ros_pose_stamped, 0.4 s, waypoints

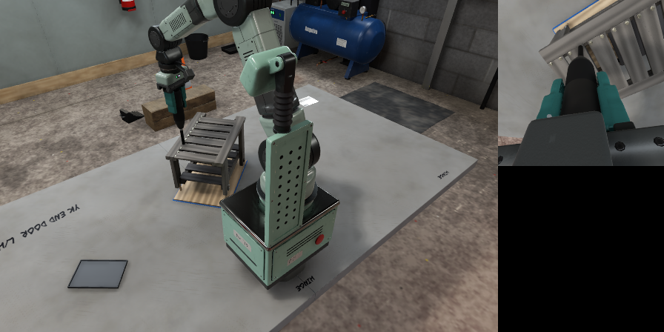R 446 44 1115, -1 0 -100, 34 -94 0, 37. Camera -491 473 1644, 63 -48 -61, -62 -79 -2
pose: {position: {x: 0.4462, y: 0.0435, z: 1.1152}, orientation: {x: 0.985, y: 0.171, z: -0.003, w: 0.001}}
gripper: {position: 0.0371}

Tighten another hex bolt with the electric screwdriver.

pose: {position: {x: 0.4461, y: 0.0435, z: 1.1116}, orientation: {x: 0.985, y: 0.171, z: -0.002, w: 0.001}}
gripper: {position: 0.0272}
